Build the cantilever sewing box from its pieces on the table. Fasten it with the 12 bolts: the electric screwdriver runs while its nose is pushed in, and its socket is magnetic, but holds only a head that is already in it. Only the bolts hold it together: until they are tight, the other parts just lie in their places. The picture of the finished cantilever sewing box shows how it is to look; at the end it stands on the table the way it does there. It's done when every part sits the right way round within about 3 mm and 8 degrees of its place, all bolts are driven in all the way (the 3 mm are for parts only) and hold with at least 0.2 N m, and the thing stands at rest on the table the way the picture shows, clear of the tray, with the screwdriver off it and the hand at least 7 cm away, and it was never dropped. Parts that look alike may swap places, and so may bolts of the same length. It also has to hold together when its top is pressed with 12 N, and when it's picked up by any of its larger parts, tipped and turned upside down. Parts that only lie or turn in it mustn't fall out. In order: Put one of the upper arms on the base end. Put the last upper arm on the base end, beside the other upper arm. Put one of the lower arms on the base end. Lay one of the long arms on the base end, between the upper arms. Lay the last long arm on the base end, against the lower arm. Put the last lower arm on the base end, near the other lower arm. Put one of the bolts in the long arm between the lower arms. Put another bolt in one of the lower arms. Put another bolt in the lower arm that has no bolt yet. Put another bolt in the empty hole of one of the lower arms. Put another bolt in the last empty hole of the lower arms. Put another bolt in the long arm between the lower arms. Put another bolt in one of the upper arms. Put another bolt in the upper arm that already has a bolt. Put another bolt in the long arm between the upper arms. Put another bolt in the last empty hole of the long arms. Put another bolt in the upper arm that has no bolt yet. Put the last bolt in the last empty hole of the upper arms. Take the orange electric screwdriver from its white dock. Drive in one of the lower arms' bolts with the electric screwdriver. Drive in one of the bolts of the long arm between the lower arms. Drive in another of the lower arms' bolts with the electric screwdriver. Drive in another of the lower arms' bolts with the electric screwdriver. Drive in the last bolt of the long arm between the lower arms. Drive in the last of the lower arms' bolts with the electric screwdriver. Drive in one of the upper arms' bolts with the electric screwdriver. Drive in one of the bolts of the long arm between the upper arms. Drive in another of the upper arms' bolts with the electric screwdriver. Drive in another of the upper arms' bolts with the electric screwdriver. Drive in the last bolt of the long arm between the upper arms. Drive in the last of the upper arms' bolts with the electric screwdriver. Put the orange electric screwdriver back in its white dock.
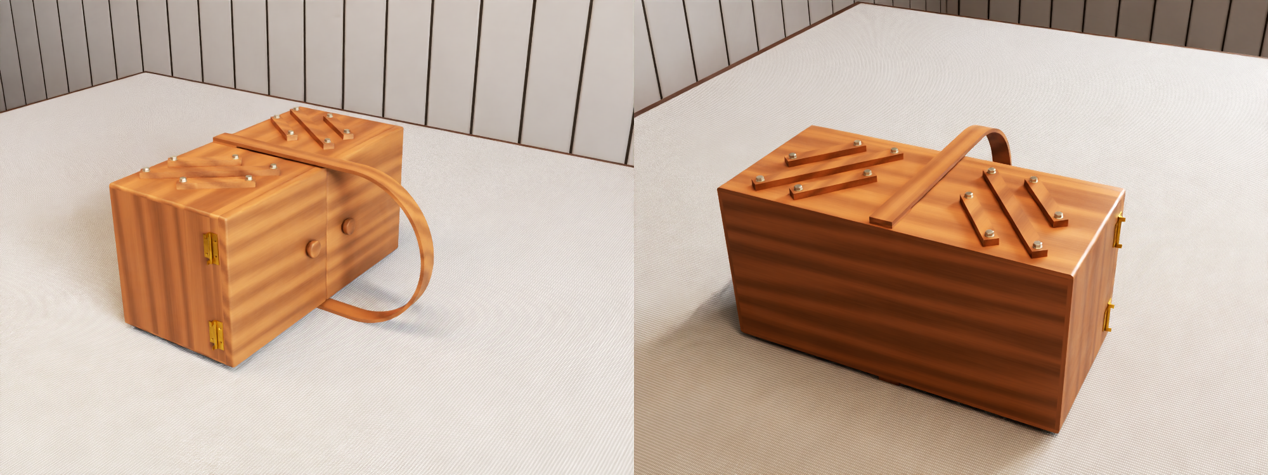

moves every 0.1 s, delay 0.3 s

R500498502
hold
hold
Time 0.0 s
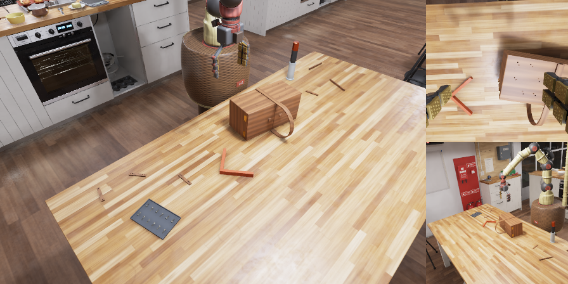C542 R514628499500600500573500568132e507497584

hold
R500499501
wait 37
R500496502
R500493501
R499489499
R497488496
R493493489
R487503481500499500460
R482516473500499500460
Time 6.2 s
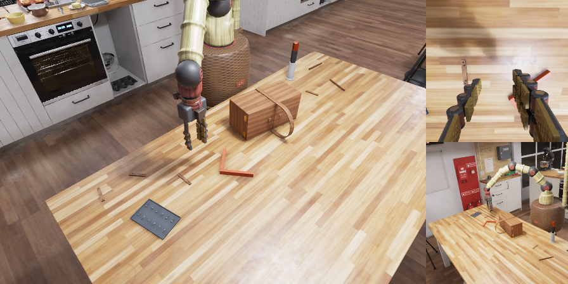C542 R479671442501600501570499571050e491541527

R490523485
R495516492
R498510498
R500504500
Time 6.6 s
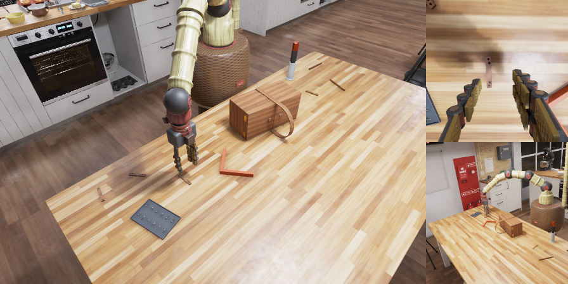C542 R470687427501600501569499572050e486564516

hold
hold
hold
hold
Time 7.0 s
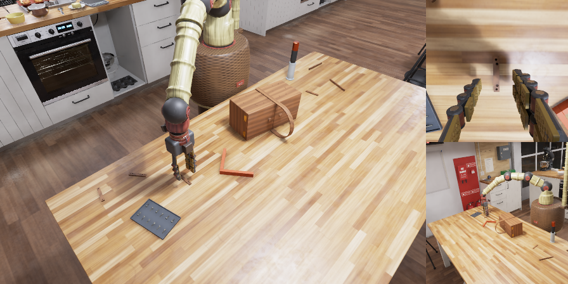C542 R469691426501600500569500572050e486566515

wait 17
R501498500500500500476
R504500496
R508504493
R511510490500501500500
R511512491500502500500
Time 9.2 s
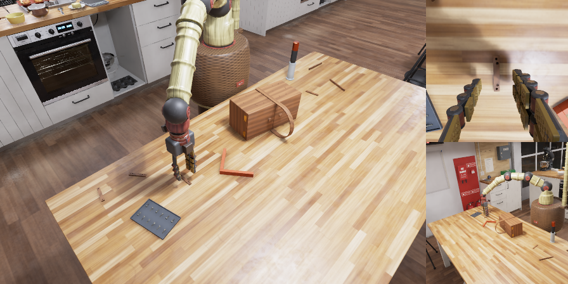C542 R470691426500600500569500572050e486566515

R507509495
R503505499
hold
hold
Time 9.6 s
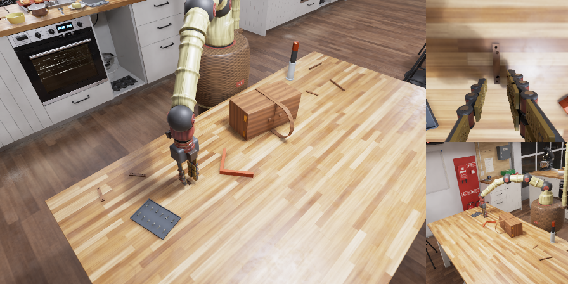C542 R474696421500600500571499571027e488573512

R500497501499500500500
hold
hold
R500498502
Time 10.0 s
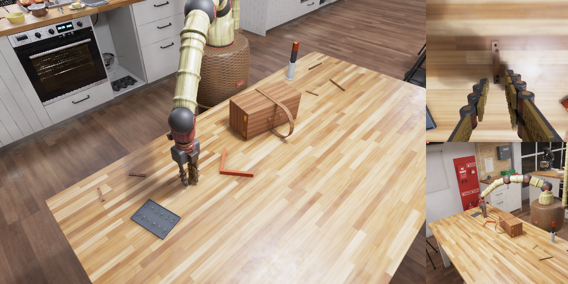C542 R474697421500600500571500571026e488575512

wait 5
R500499502
R500500502
R501502502
R500502501500501500500
R500502501
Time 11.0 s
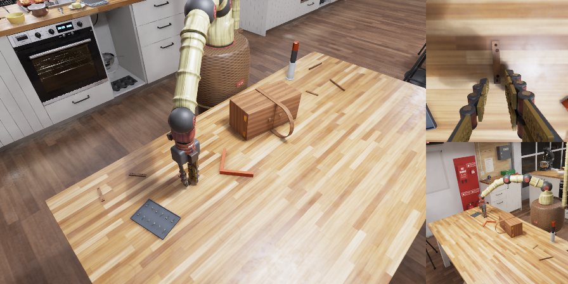C542 R474697421500600499571500571026e488574512

hold
R500500502
R500500502
R500501502
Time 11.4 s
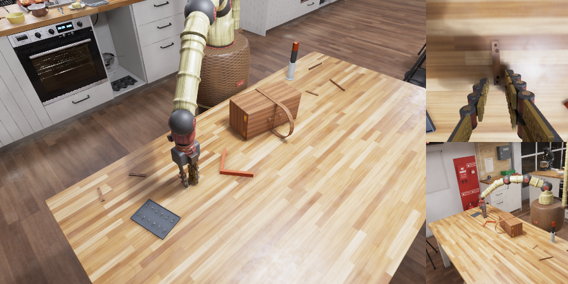C542 R474699421500600500571500570026e488576512

R500500502
R500500502
hold
R500498502500500500490
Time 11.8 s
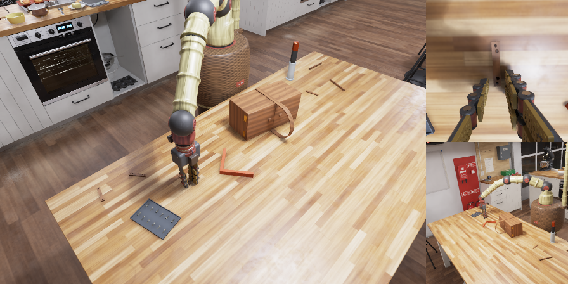C542 R474699421500600500571500570026e488577512

R500498502500500500490
R500498502500500500490
hold
R500498501500500500490
R500497501500500500492
R500497501500500500484
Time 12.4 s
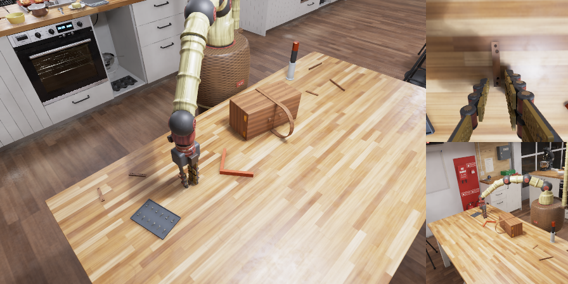C542 R474699421500600500571500570022e488576512

hold
hold
hold
hold
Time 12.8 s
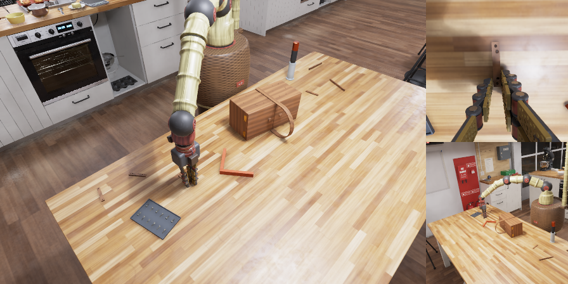C542 R474699421500600500571500570011e488577511

hold
hold
hold
hold
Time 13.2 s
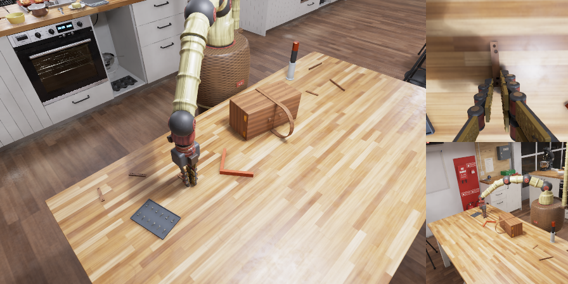C542 R474699421500600500571500570011e488577511

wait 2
R500497502
R500495502
R502491502499501500500
R505486501499503499500
R510483502500506496500
R515482503500510492500
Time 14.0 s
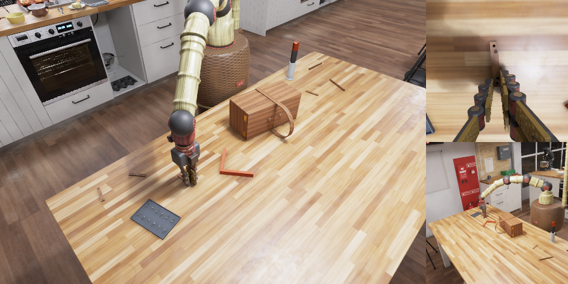C542 R474699421500600500571500570011e488576512

R521485505500515488500
R527487505500519483500
R531489505501520478500
R530491505502520475500
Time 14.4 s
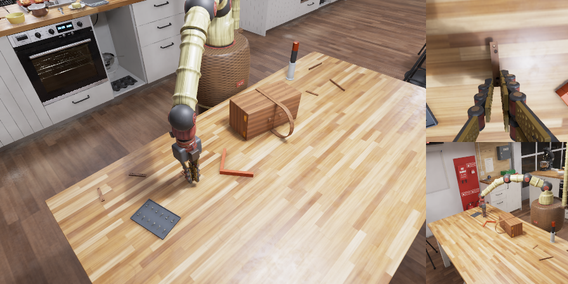C542 R477694421505600499577497564011e488572513

R527491504502518473500
R525492505503516472500
R525494505504515472500
R523495505505513472500
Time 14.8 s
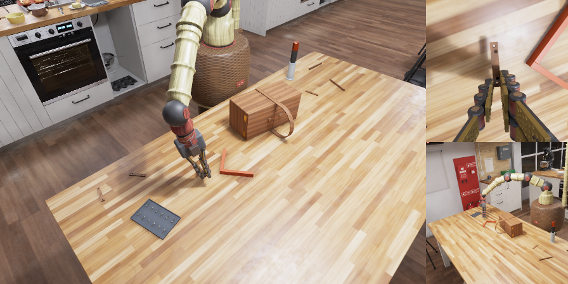C542 R489690423530595495587474541011e485569514

R522495505506512471500
R521496504506510471500
R520497503507509471500
R519499503507508471500
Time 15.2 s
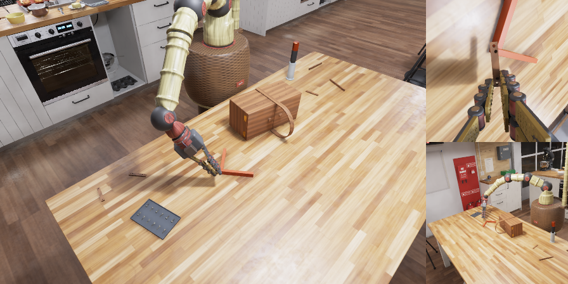C542 R499688424561578491578441521011e478574515

R517501502507507472500
R514504502506505476500
R510507502504503482500
R507511502502502488500
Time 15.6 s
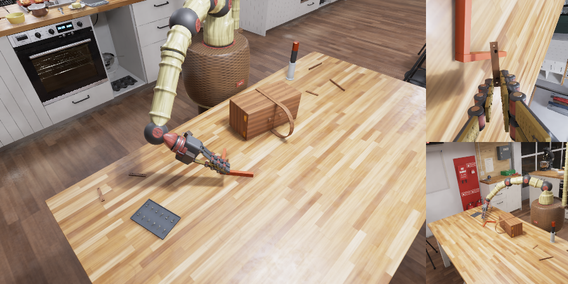C542 R507688425585551488552415504011e472588514

R504511502501501493500
R501508502
R500504502500501499500
hold
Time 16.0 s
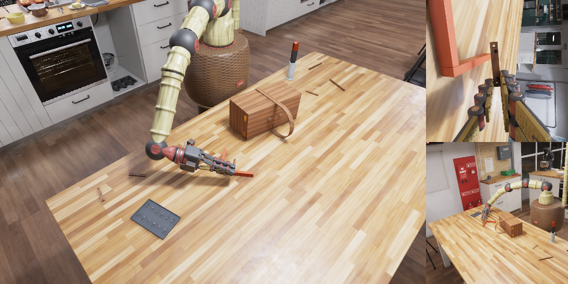C542 R511691425595528487528404496011e471606513

hold
hold
hold
hold
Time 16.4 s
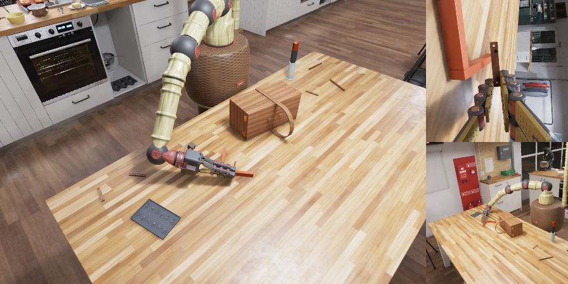C542 R511694425596526486525403495011e471611514

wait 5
R500498502
R499499503
R499500504
R499502504
R500503503
R500502502
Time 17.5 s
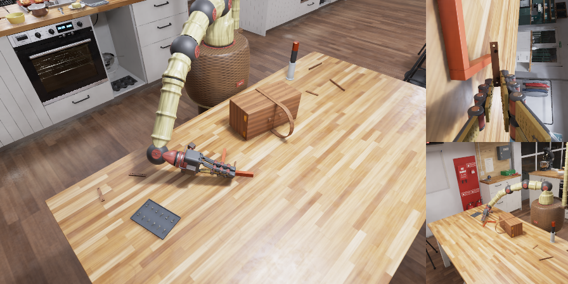C542 R511695426596526486526403495011e471611514

R500501502500501500500
R500500502
R500500502
R501500502
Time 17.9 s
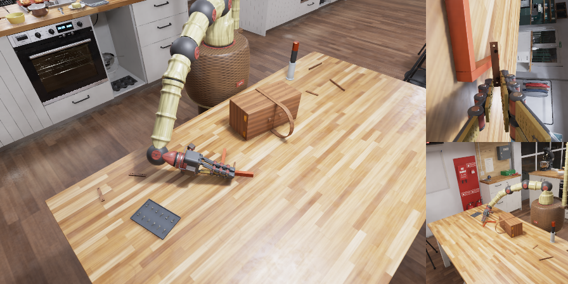C542 R511696426596526486525403495011e470612514

R501500502
R501500502
R500498502
hold
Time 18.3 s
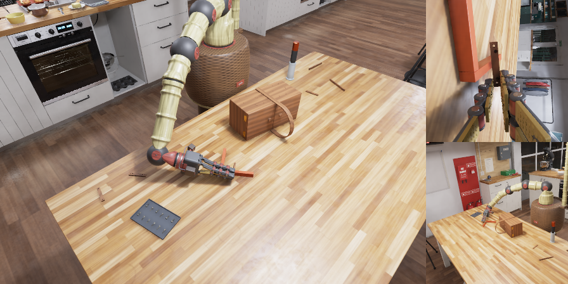C542 R511697426595526485525403495011e470612514

hold
hold
hold
hold
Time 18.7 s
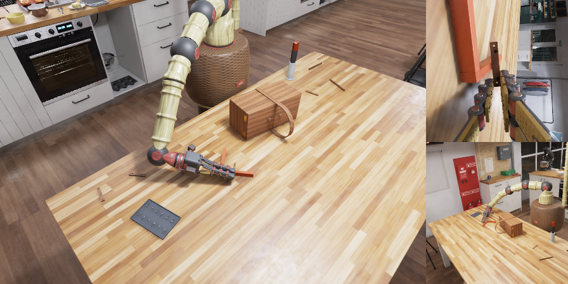C542 R511698426595526485525403495011e470613514

hold
R500497501499500500514
R500497501499500500510
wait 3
R501498502
R500498502
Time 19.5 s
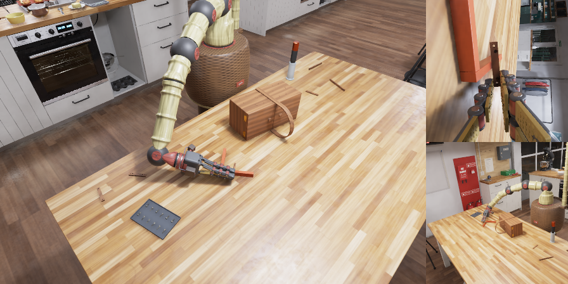C542 R511697426595526485525403495013e470613514

R498497502
R495495503
R492490503
R491484504500500501500
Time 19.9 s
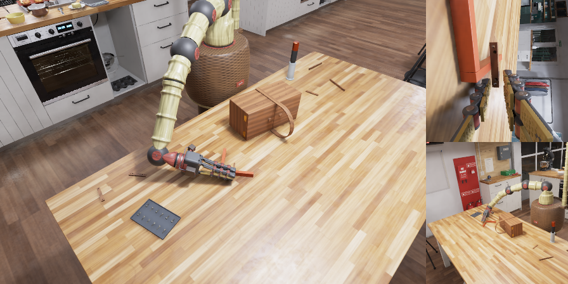C542 R511697426595526485525403496021e470613514

R494479503501500504500
R498477503501500509510
R502481504502499516500
R505487506504499523500
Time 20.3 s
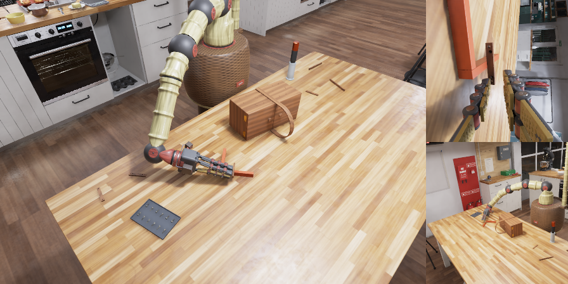C542 R508694427595527485526404495021e469610514

R506492507505499528500
R506494507505500531500
R505495507505499532500
R504495507505499532500
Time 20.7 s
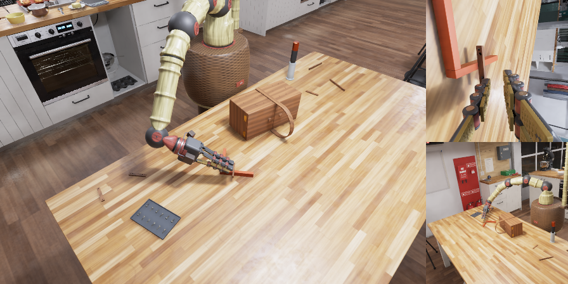C542 R509688428586549486548413492023e472589514

R505495507505499532500
R506495507505500532500
R507495507505500532500
R506495507505500532500
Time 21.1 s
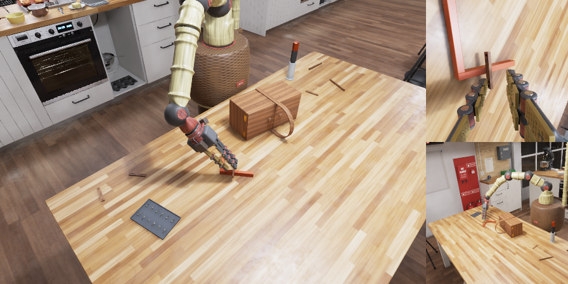C542 R511687431553584492583446487031e488562517

R505497505505500528500
R504501504504500523500
R502507503502500515500
R501509503501500509500
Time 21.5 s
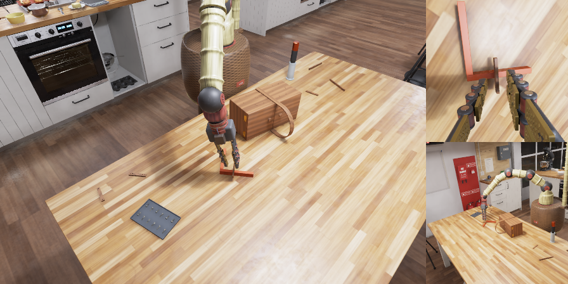C542 R513685433515599497598485485031e504553519

R500509503
R500505503
R500502502
hold
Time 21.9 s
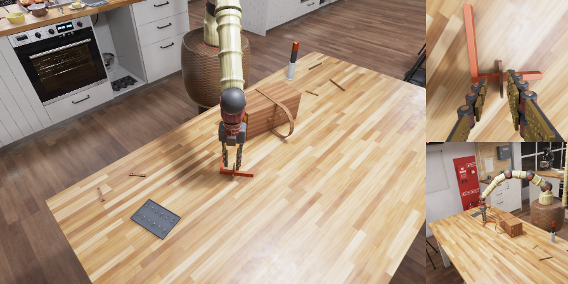C542 R514688434500600500599500485031e509555518

hold
hold
hold
R500498502
hold
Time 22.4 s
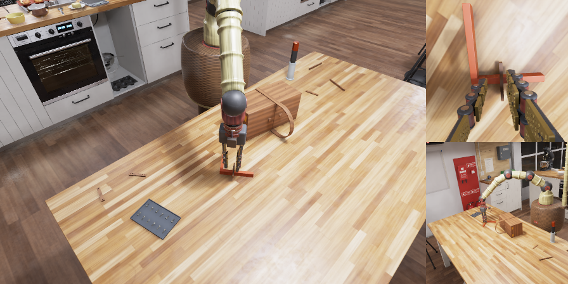C542 R514690434500600500599500485031e510556517

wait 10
R500499501
R500501501
R499503500500499501500
R497504500
R495503500500499500500
R492500501
R491498502
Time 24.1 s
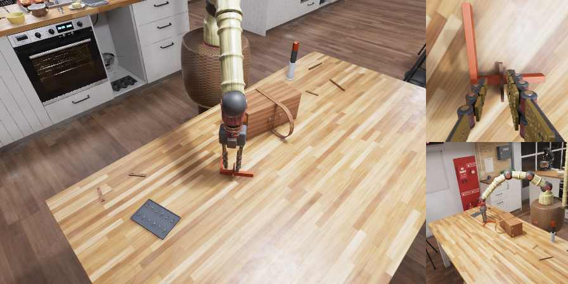C542 R514691434499600500599501485031e510557517

R494497503
R499498502
R504498501
R506498501
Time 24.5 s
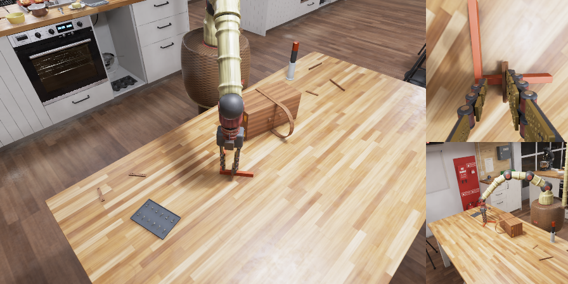C542 R511692434499600500599501486031e508558516

R507497500
R506497500
hold
hold
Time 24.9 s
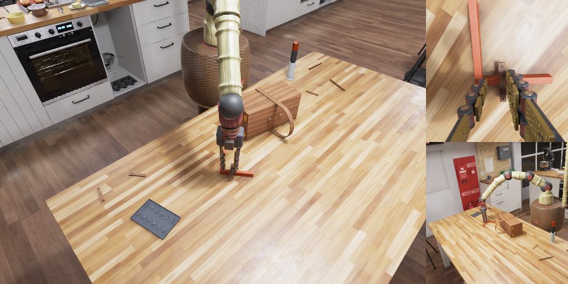C542 R512692434499600500599501486031e509558517

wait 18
R501499501
R502502501
R502503500
R501502501
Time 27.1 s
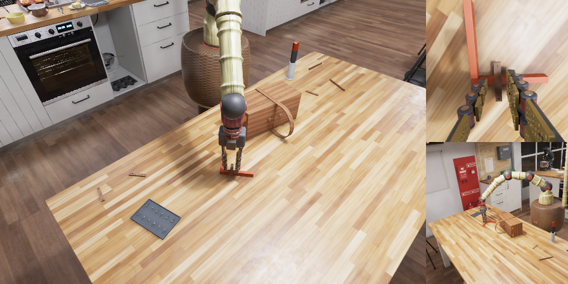C542 R513692434499600500599501486031e510558516

R500500501
R499500502
R499501502
R500501502
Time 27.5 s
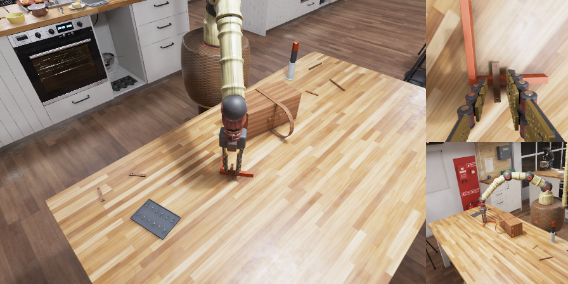C542 R514694433499600500599501486031e510559516

R500501501
R500498501
hold
hold
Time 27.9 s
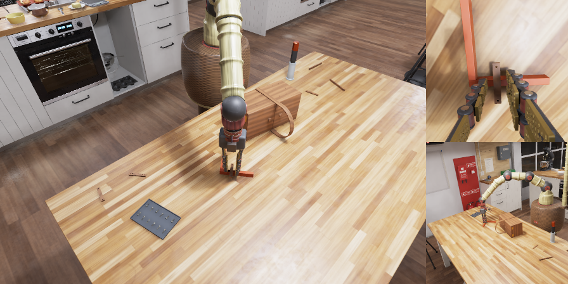C542 R514694433500600500599500486031e510560516

hold
R500498502
hold
R500498502500500500470
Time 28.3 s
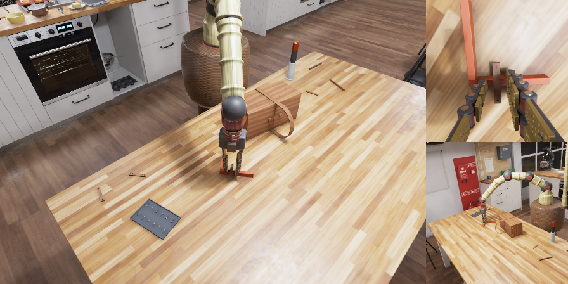C542 R514694433500600500599500486031e510560516

hold
hold
hold
hold
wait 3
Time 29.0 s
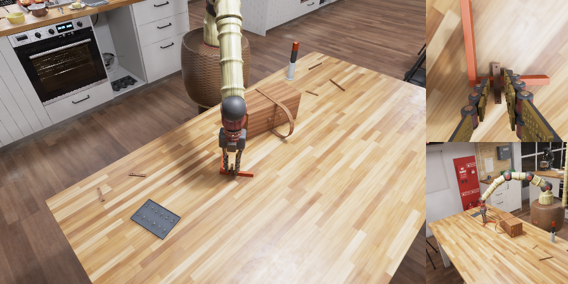C542 R514694433500600500599500486015e510560516

hold
hold
hold
hold
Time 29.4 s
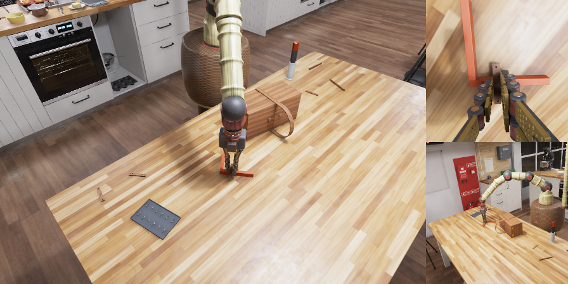C542 R514694433500600500599500486011e510560516

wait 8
R500497501
R500494501
R501489502499501500500
R502482506499503500500
R504475513500508500500
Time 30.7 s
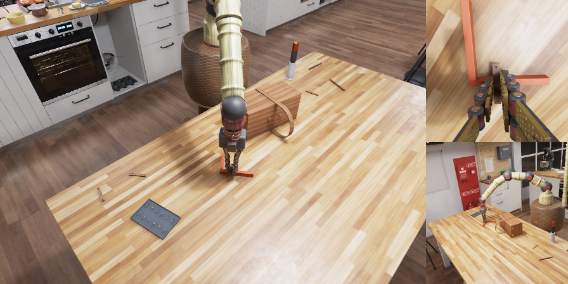C542 R514694433500600500599500486011e510560516

R506468521500515500500
R510465530501522500500
R513463538501529500500
R515462542501533500500
